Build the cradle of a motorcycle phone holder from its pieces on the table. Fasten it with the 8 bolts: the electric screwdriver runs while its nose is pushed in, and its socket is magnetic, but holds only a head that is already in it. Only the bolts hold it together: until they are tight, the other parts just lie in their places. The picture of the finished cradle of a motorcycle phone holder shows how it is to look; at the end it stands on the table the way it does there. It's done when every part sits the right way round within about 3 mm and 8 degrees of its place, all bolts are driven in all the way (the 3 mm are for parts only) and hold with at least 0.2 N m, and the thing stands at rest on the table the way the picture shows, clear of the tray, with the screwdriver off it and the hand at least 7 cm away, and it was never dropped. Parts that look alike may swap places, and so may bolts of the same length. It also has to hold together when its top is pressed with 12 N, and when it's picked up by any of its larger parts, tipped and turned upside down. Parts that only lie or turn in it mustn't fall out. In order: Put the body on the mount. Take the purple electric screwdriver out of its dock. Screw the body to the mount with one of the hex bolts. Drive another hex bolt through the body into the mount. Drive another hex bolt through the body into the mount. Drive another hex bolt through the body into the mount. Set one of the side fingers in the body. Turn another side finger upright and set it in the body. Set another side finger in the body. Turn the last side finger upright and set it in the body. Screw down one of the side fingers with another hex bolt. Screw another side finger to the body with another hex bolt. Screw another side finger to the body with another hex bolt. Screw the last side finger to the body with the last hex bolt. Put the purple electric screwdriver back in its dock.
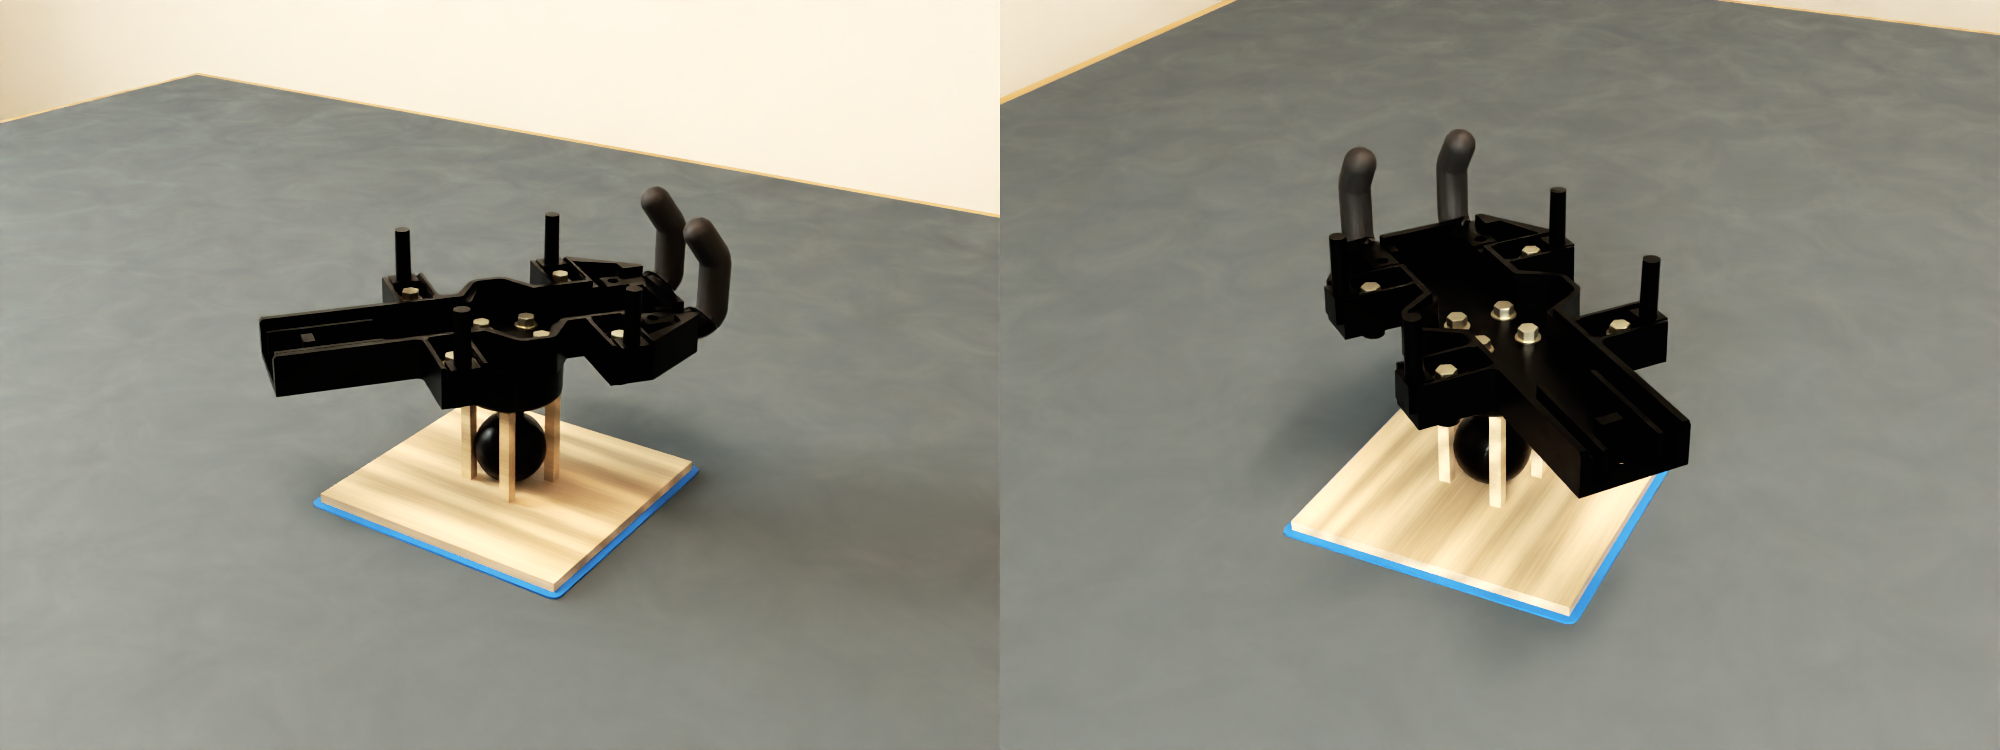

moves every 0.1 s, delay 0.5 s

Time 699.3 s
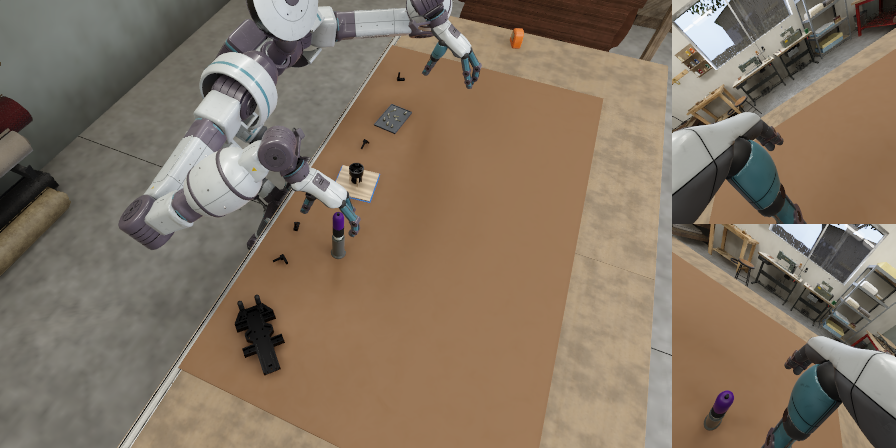C553 R495741442500600500591500459119t521487652i530630654m506630655e375748443 L587726570500600500409500541119t521514652i530370654m506370654e581739672

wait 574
R500501500 L500501500
hold
Re498497502 Le497496504
hold
Le496494506
Le496496506
Le496492507
R500502500e496496503 L500502500e496494507
Le495493507
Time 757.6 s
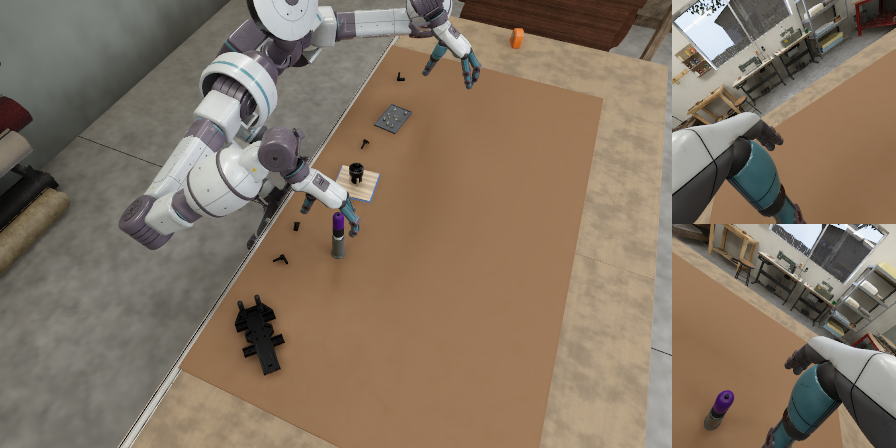C553 R495742442500600500591500459119t521487652i530630654m506630655e375748443 L588726570500600500409500541119t521514652i530370654m506370654e581739672

L500500500e494492507
Le494491508
Le494491508
R500501500 Le494490508
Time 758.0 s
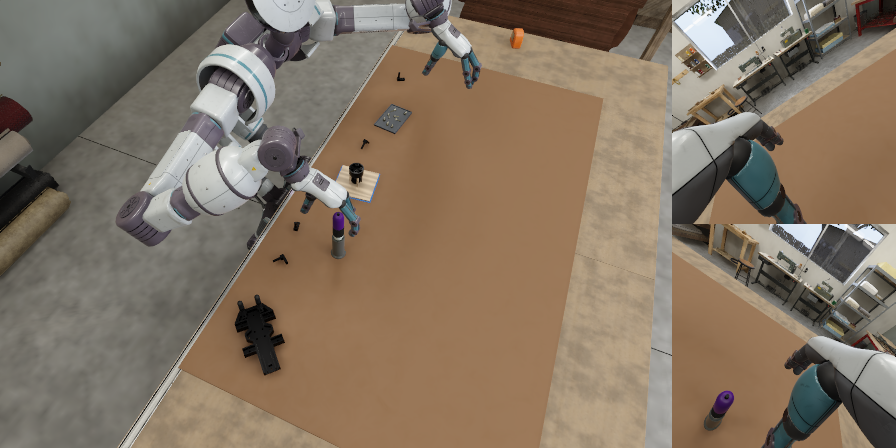C553 R495742442500600500591500459119t521487652i530630654m506630655e374746444 L587726570500600500409500541119t521514652i530370654m506370654e579736675

Le494489509
L500501500e494488509
Re496493506 Le493488509
Re496492507 Le493487509
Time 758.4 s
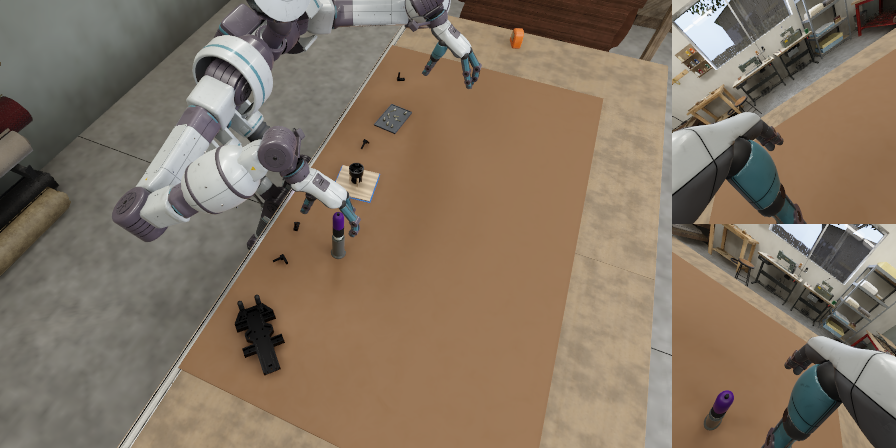C553 R495742442500600500591500459119t521487652i530630654m506630655e372743446 L587726570500600500409500541119t521514652i530370654m506370654e577733678

R500501500e495491507 Le492487509
Re495491507 Le492487509
Re495491508 Le491486509
Re495490508 Le491485509
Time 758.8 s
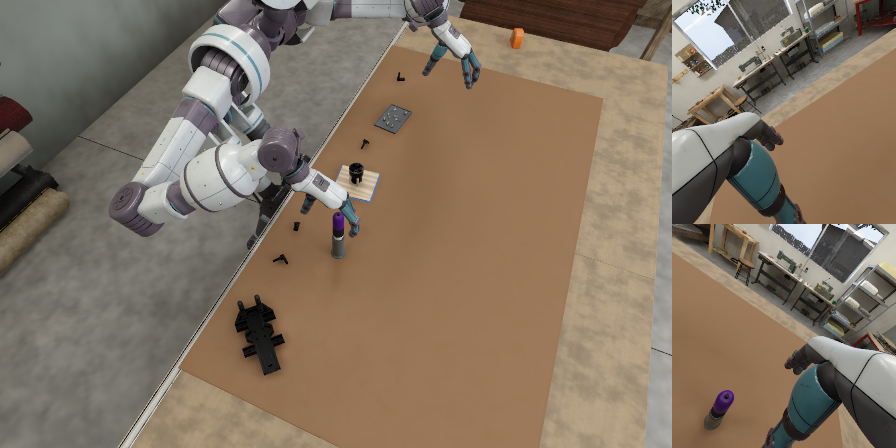C553 R495742442500600500591500459119t521487652i530630654m506630655e370740448 L588726570500600500409500541119t521514652i530370654m506370654e575728681

Re495489508 Le491485509
Re496489507 Le491485508
Re496490507 Le491485508
Re496490507 Le491486507
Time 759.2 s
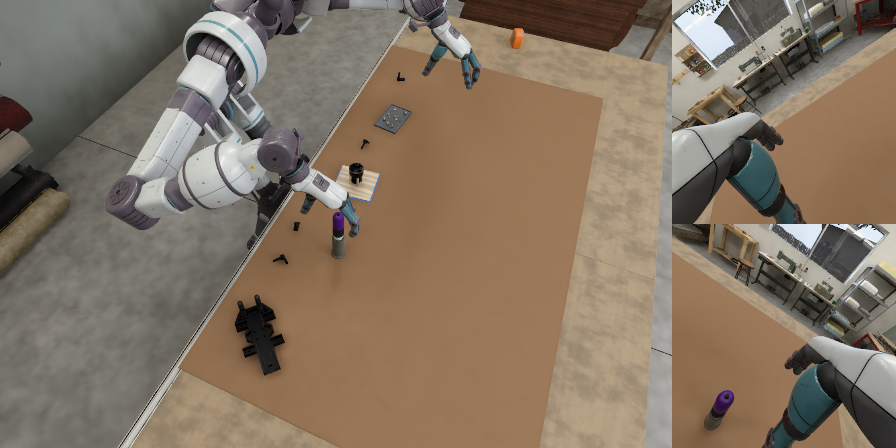C553 R495742442500600500591500459119t521487652i530630654m506630655e368737451 L588727570500600500409500541119t521514652i530370654m506370654e572723684

R500499500e496490506 Le491486507
Re497490506 Le492486506
Le492487506
R500499500 L500498500e493488505
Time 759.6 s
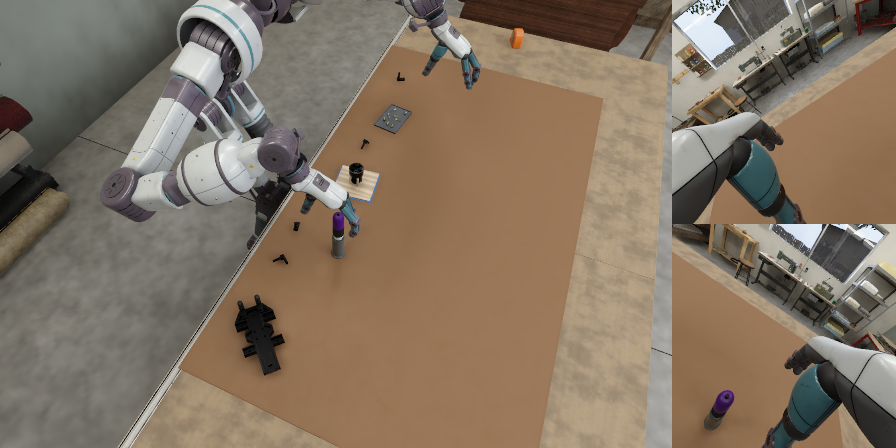C553 R495742442500600500591500459119t521487652i530630654m506630655e366732454 L588726570500600500409500541119t521514652i530370654m506370654e568716688

Le494489504
hold
R500498500e499495503 L500498500e496493503
hold
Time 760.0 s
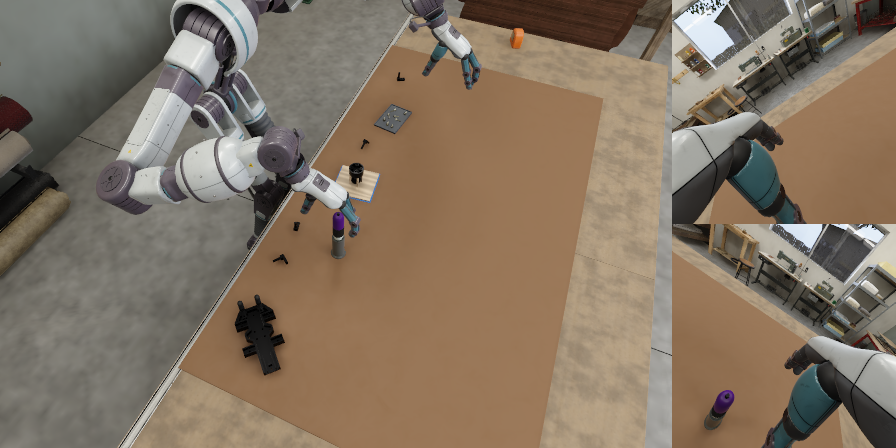C553 R495742442500600500591500459119t521487652i530630654m506630655e364728456 L588727570500600500409500541119t521514652i530370654m506370654e565711690

hold
hold
hold
hold
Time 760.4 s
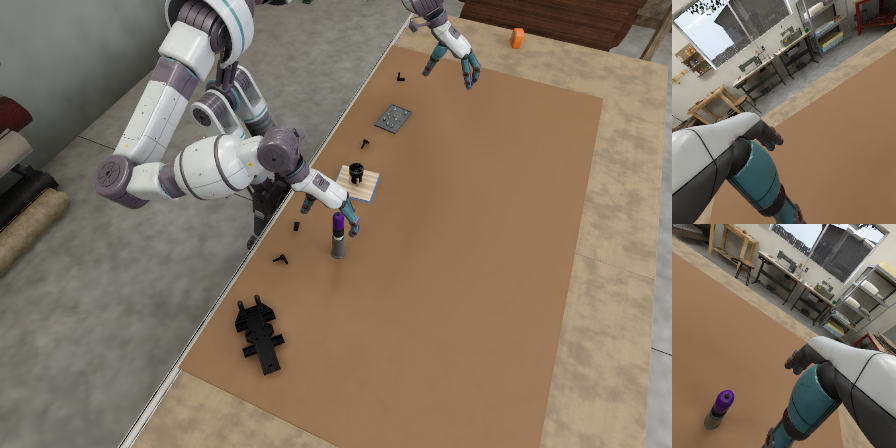C553 R495742442500600500591500459119t521487652i530630654m506630655e363725458 L588726570500600500409500541119t521514652i530370654m506370654e562706692

hold
hold
hold
hold
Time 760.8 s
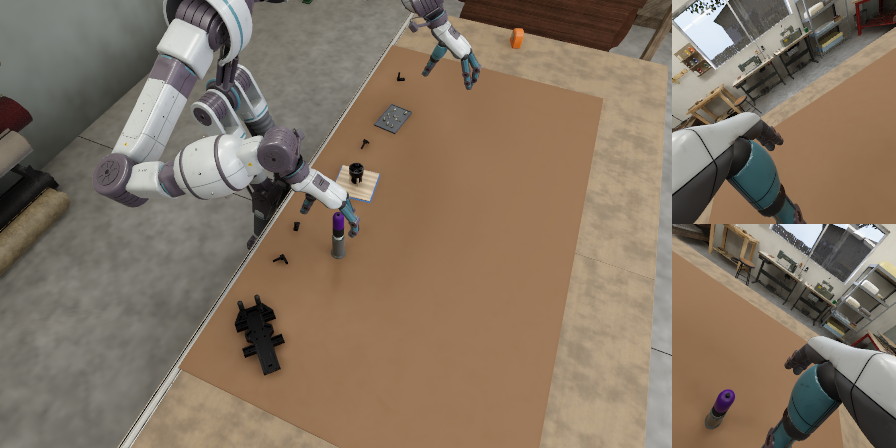C553 R495742442500600500591500459119t521487652i530630654m506630655e363725459 L587727570499600500409500541119t521514652i530370654m506370654e562706692

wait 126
B496500500
B486501500
B471503500
B457504500
B446505500
B439506500
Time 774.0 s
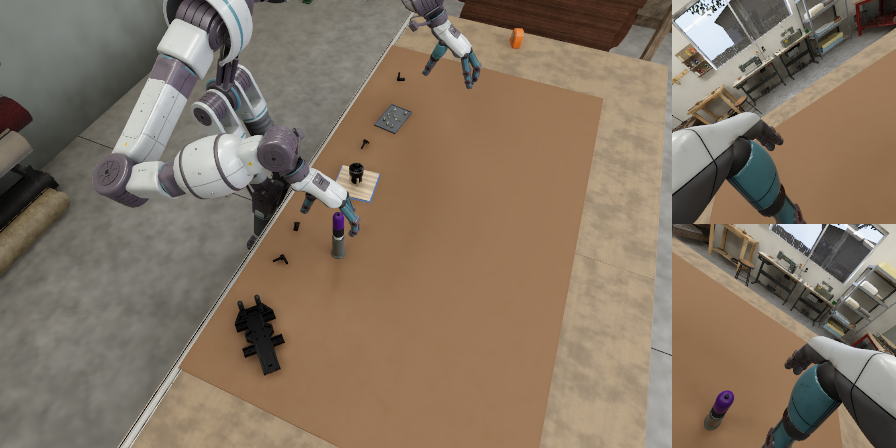C553 R495741442500600500591500459119t521487652i530630654m506630655e363724459 L588726570500600500409500541119t521514652i530370654m506370654e562705692

B436506500
B438505500
B444505500
B453504500
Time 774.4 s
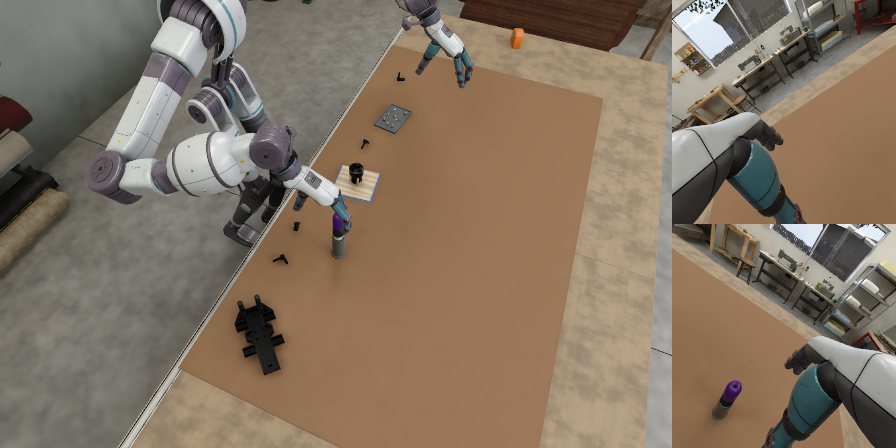C553 R488742447499600500591501459119t521487652i530630654m506630655e354724463 L580727574499600500409499541119t521514652i530370654m506370654e553705697

B465503500
B479502500
hold
hold
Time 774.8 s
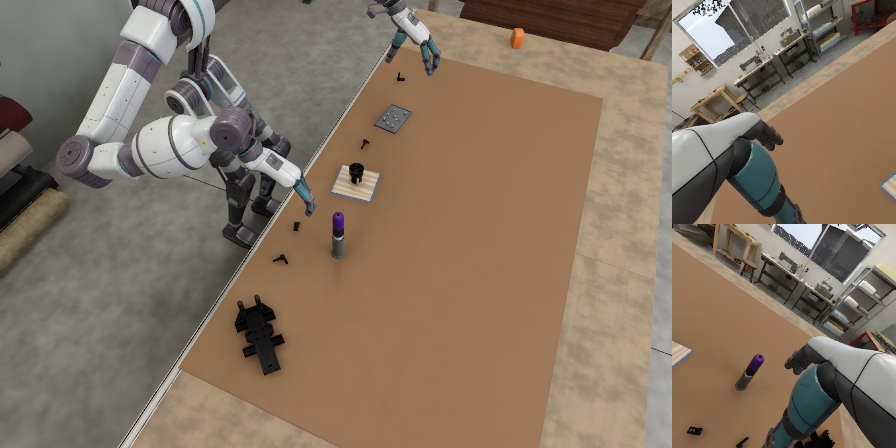C553 R464741460500600500591500459119t521487652i530630654m506630655e332724476 L556726588500600499409500541119t521514652i530370654m506370654e530705710

hold
hold
hold
hold
